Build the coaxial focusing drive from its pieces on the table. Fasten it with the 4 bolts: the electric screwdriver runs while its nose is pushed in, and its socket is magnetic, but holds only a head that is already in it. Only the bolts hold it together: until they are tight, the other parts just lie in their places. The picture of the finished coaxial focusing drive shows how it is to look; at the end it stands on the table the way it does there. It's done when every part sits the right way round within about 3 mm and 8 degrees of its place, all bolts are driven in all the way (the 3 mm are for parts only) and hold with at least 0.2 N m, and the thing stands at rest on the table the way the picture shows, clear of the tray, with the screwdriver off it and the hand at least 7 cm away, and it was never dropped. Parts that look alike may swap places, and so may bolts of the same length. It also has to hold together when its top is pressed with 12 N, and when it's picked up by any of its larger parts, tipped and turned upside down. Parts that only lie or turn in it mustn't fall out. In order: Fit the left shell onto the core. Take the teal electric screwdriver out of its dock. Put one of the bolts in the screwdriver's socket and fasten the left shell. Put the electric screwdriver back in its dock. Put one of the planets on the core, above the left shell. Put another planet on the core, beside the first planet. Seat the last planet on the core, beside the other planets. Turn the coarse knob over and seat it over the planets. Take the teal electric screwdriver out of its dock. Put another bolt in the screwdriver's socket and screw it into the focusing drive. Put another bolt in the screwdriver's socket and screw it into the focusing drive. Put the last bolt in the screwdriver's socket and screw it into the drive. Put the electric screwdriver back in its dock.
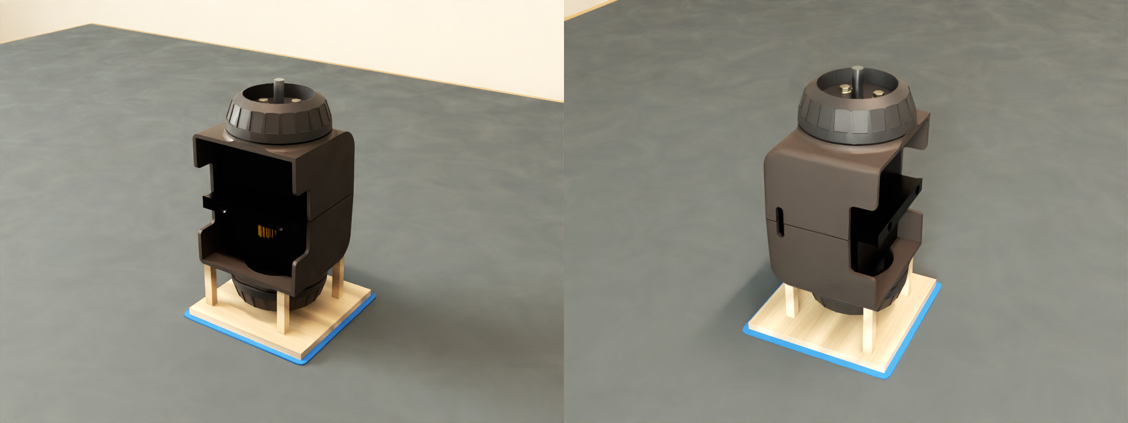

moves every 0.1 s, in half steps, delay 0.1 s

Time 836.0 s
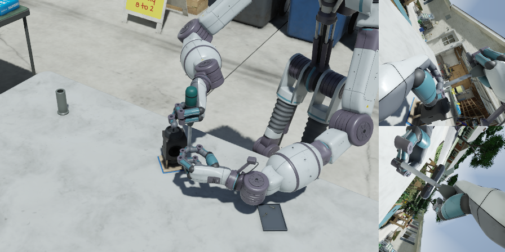C536 R493696528413504451549499413000t548575629i530548584m508548583e518707689 L511734538451483585587491548000t523448632i528435635m509444579e653729568

hold
Lt502497499i501504498
L501504502t501498500i500503499
L501508502
L501510502t501499500i500502499m500500501
L500508500m500501502
R500498500499500498500 L500508500m500501504
L502508499m500501504
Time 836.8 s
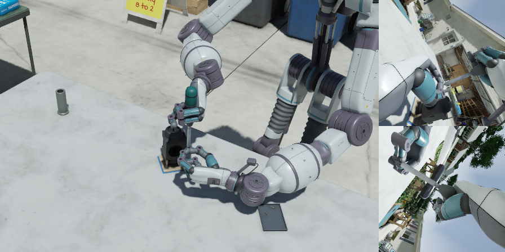C536 R493696528413503451549499413000t548575629i530548584m508548583e518707689 L511735538451483585587491548000t524448633i528435635m509444580e653729569

Rm499508490
Lm500500502
hold
Rm500508490
L500500500
